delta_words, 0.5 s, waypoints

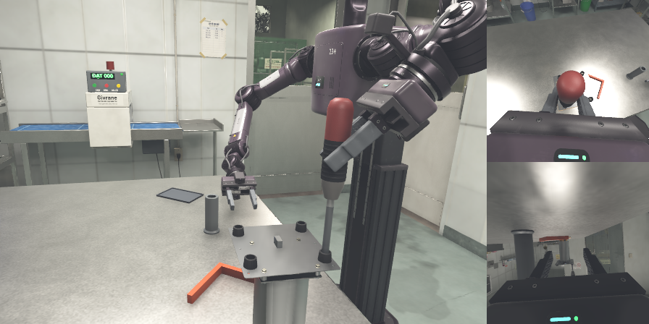R 11 386 948, 18 33 -93, 98 1 20, 60. L 122 101 427, -69 73 6, 9 1 100, 33. Base. Camera 447, 1 25 97, 100 -3 0

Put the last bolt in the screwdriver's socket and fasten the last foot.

R right 0 L down 3 away 1 tipaway 0 close 33 B500500500
